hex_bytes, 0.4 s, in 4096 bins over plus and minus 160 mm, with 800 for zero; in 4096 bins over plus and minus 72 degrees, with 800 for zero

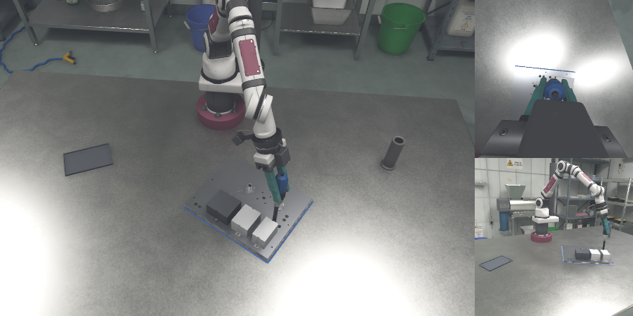R 109 790 573, 26 94 -24, -58 -5 -81, 30. Camera 965, 0 76 65, 100 0 0

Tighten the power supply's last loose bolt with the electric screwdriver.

7F38248287FD7FA7FEFE6
